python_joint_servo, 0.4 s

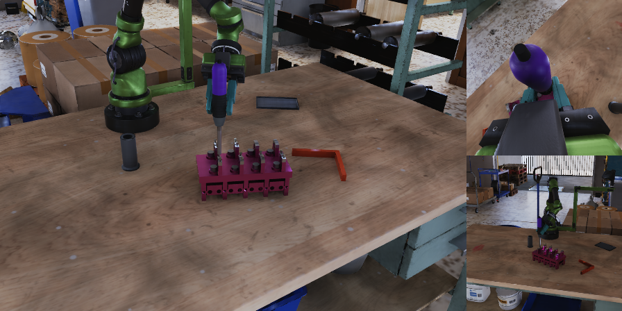R joints -21 14 -3 105 -69 55 78, 486 24 227, 55 -46 -70, -65 -76 0, 33. Camera 1270 -463 631, -72 49 -49, 55 84 2
arm.servo_j([-0.373, 0.252, -0.053, 1.836, -1.204, 0.968, 1.358])
arm.gripper.move(0.033)

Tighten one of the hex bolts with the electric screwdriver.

arm.servo_j([-0.371, 0.255, -0.054, 1.841, -1.205, 0.960, 1.365])
arm.gripper.move(0.000)
